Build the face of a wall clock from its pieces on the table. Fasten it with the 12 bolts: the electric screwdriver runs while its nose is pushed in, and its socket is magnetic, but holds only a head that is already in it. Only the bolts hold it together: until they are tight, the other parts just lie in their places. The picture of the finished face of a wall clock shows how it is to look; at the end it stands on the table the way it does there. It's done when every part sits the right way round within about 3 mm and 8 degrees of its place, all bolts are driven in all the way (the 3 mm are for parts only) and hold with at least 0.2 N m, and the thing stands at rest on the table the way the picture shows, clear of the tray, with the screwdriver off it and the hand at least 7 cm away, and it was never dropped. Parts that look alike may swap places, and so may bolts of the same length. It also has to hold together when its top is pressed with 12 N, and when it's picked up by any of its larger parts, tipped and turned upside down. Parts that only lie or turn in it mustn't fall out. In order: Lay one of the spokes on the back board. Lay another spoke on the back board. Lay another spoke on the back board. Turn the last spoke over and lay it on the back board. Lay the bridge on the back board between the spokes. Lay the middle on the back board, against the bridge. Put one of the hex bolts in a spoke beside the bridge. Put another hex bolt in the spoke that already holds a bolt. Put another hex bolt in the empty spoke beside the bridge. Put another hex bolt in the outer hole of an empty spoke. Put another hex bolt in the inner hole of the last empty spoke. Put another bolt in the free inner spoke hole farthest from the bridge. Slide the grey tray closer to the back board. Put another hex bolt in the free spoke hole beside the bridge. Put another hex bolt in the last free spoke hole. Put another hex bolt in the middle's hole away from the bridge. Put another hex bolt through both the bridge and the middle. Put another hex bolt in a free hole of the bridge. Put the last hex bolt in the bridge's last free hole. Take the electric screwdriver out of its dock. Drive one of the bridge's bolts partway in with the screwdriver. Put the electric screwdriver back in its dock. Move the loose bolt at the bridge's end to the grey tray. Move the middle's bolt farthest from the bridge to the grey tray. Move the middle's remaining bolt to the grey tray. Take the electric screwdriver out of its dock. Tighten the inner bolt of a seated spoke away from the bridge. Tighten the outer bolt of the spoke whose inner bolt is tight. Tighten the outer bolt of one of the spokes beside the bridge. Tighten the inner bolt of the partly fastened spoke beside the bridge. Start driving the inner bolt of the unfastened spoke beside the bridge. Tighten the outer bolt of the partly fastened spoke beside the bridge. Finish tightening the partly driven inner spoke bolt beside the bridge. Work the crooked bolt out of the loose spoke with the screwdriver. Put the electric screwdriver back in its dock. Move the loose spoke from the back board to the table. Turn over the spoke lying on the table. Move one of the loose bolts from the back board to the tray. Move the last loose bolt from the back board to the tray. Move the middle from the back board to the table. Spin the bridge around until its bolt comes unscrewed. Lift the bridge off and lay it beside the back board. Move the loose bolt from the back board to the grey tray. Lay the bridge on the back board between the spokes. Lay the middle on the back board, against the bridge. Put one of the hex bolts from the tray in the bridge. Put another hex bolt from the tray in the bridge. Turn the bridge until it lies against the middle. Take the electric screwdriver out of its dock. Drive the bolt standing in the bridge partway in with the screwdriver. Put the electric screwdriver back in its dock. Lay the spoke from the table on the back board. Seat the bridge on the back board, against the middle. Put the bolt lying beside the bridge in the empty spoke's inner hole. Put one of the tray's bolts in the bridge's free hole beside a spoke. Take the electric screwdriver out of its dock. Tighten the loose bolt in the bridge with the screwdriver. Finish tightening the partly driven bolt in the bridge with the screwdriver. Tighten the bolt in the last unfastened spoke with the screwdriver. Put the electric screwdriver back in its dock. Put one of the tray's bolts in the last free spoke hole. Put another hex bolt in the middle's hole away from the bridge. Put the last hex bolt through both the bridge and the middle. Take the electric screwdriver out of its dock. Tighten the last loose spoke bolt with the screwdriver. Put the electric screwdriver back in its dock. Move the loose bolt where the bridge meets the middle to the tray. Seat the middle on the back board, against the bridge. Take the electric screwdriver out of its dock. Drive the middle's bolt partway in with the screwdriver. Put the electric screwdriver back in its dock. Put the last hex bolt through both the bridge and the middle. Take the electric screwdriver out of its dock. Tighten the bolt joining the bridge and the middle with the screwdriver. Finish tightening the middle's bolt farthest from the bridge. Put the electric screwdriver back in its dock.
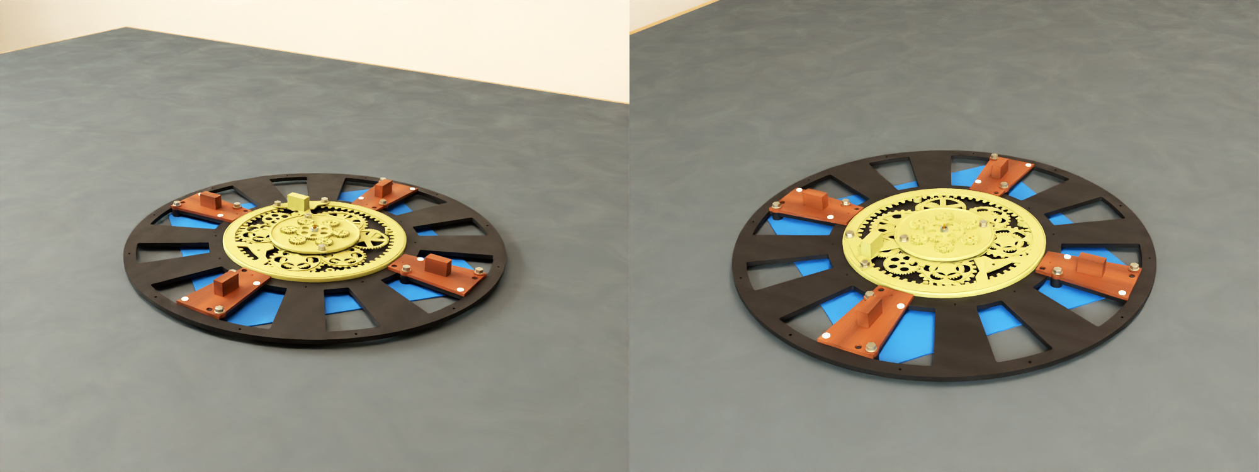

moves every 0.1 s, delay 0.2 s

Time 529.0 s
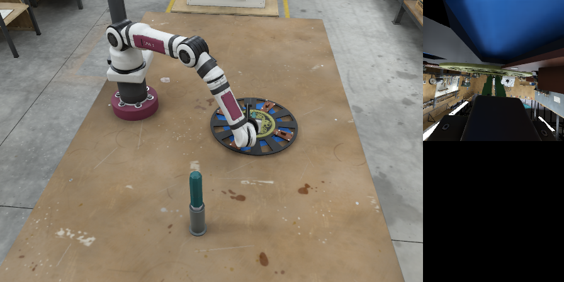C543 R538692490517541589402501518006

hold
hold
hold
hold
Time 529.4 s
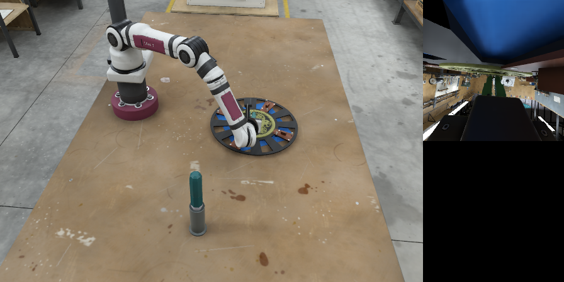C543 R538692490517541589402501518006

hold
hold
hold
hold
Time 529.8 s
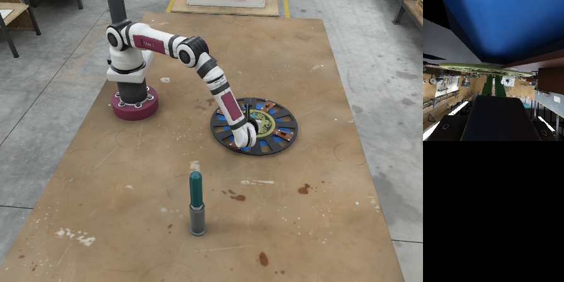C543 R538692490517541589402501518006

hold
hold
R500501500500500500509
hold
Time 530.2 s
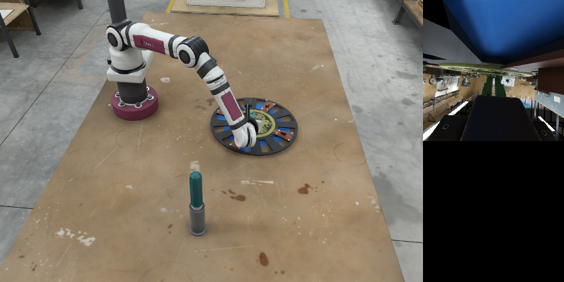C543 R538692490517541589402501518006

hold
R500500500
R500500500499500500515
R500500500500500500504
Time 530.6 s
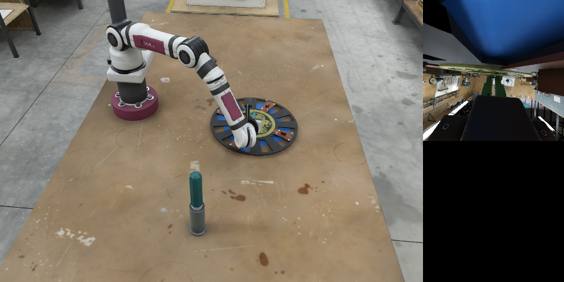C543 R538692490517541590402501519007

R500500500500500500497
hold
hold
hold
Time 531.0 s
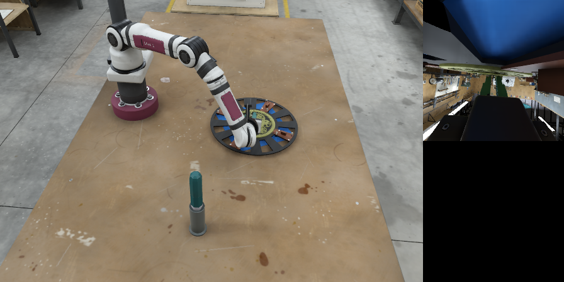C543 R538693490517541589402501518011

R500500500500500500497
hold
hold
R500498500500500500497
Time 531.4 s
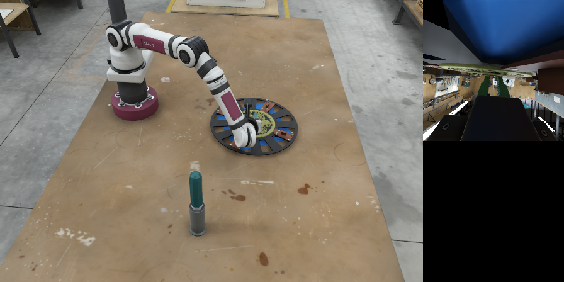C543 R538693490517542589402501519015

R500496500
R500493500
R500491500
R500491500
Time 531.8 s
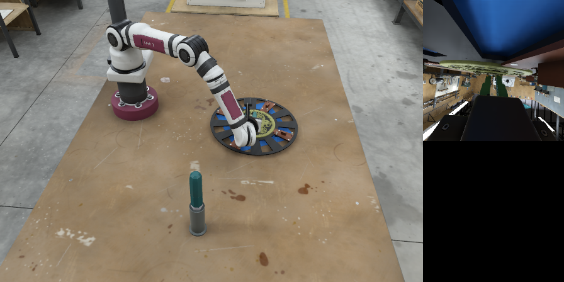C543 R538692490517542589402501519012

R500491500
R500494500500499500503
R500497500500499500514
hold
